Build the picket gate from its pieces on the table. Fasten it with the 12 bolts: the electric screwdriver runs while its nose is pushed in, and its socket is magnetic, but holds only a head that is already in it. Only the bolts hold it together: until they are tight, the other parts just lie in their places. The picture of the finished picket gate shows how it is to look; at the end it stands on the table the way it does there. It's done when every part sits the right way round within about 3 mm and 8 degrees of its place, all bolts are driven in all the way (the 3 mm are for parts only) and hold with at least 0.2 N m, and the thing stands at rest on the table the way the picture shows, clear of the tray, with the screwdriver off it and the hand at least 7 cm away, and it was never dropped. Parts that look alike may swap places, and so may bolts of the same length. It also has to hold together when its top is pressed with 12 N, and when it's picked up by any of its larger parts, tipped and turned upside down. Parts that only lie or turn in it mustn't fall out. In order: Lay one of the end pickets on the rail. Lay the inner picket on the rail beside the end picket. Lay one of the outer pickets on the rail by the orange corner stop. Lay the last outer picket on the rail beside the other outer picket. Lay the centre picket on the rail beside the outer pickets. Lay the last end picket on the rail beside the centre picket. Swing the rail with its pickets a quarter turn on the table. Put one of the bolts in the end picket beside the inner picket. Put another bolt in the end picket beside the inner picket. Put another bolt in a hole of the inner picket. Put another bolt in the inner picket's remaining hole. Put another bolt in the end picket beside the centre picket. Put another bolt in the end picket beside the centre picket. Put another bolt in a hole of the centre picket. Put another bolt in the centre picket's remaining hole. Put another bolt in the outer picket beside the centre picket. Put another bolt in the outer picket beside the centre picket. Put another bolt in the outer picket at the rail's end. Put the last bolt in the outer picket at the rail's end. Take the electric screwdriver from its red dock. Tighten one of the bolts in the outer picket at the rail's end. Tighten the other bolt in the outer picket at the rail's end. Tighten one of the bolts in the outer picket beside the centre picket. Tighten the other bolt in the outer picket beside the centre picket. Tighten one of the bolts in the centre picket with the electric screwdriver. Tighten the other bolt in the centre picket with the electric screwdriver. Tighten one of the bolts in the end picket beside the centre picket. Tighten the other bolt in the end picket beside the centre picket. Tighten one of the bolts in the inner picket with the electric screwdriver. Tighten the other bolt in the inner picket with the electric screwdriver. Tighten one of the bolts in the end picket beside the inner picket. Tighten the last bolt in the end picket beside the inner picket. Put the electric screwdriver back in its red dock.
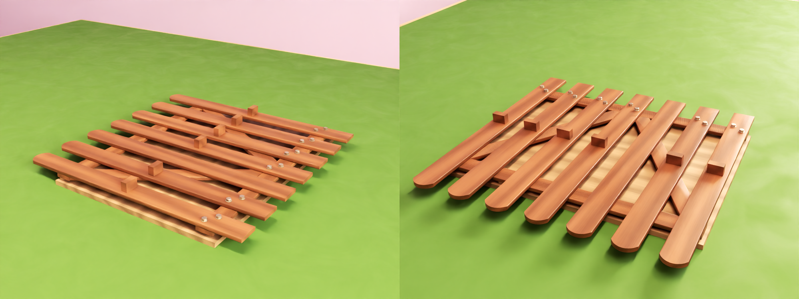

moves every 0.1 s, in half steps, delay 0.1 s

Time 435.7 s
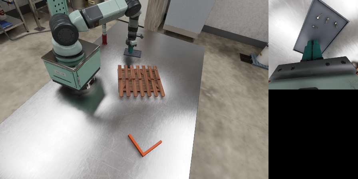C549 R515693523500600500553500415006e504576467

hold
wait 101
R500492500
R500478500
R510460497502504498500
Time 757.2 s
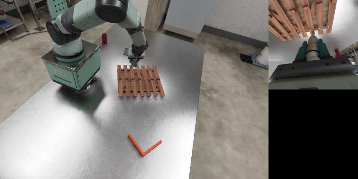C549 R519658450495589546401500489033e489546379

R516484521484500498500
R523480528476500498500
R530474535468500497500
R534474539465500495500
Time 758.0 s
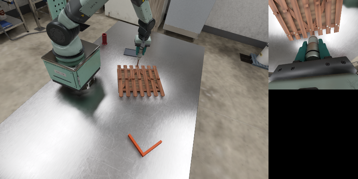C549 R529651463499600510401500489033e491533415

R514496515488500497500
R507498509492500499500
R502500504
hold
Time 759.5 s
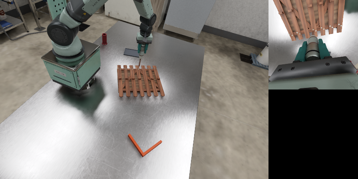C549 R532650466500600501401500489033e492534424

R500522496
R500522498
R500522500
R500518500
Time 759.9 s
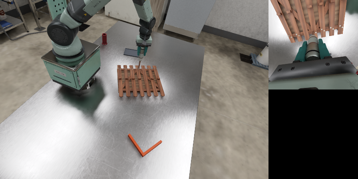C549 R532655465500600501401500489033e494536425

R498516500
hold
R498506498
hold
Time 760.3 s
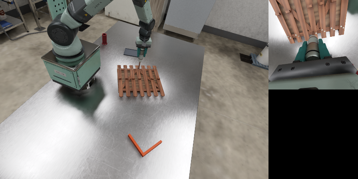C549 R532657465500600501401501489033e495537426

R498508500
R498510500
hold
hold
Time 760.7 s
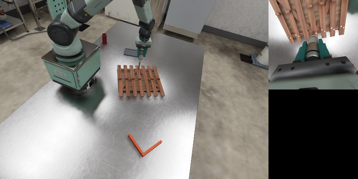C549 R532657465501600501401501489033e494537426

hold
R498508498
R498510498
hold
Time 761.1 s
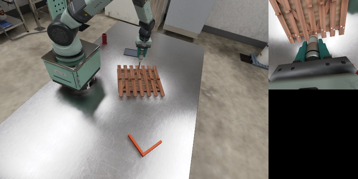C549 R532657465501600501401501489033e495537425

hold
hold
hold
hold
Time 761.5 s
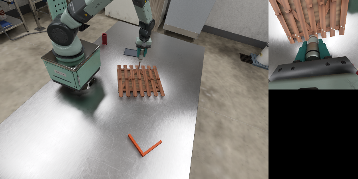C549 R532657465501600501401501489033e495537425

hold
hold
R498510500
hold
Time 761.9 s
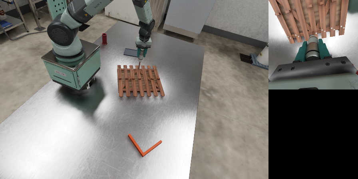C549 R532657465501600501401501489033e495537425

hold
R498508498
hold
hold
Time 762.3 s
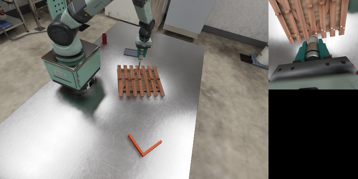C549 R532658465501600501401501489033e495537426

R498510500
hold
hold
R498508498
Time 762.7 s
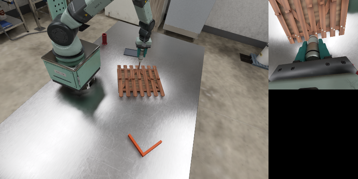C549 R532658465501600501401501489033e495537426

hold
hold
R498508500
R498510500
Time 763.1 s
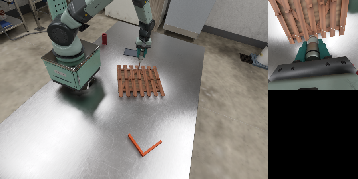C549 R532658465501600501401501489033e495537425

hold
hold
R498508498
hold
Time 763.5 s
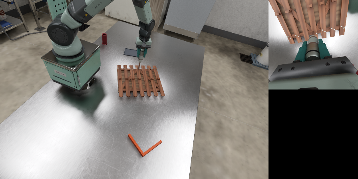C549 R532658465501600501401501489033e495537426

hold
R498508500
R498510500
hold
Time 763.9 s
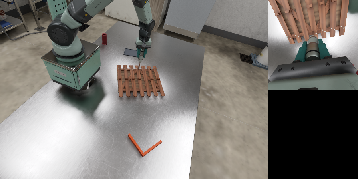C549 R532658465501600501401501489033e495537426

hold
R498508498
hold
hold
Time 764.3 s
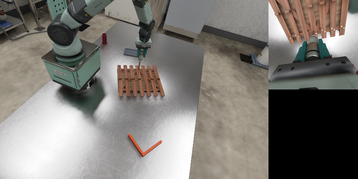C549 R532658465501600501401501489033e495537426

R498508500
hold
R498510500
hold
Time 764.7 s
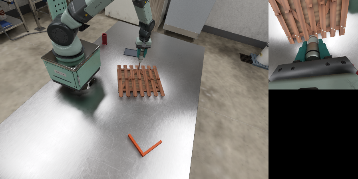C549 R532658465501600501401501489033e495538426

R498508498
hold
hold
hold
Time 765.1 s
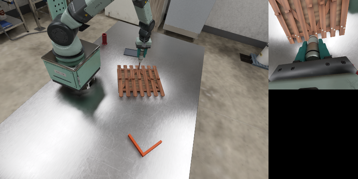C549 R532658465501600501401501489033e495538426

R498510500
hold
hold
R498510498
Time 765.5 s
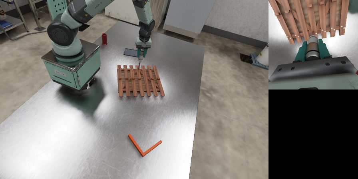C549 R532658465500600501401501489033e495538426

hold
hold
Re498500518
hold
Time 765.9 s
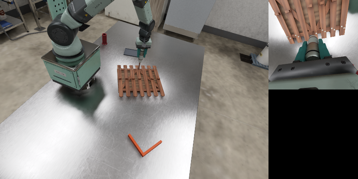C549 R532658465500600501401501489033e495538426

hold
hold
hold
hold
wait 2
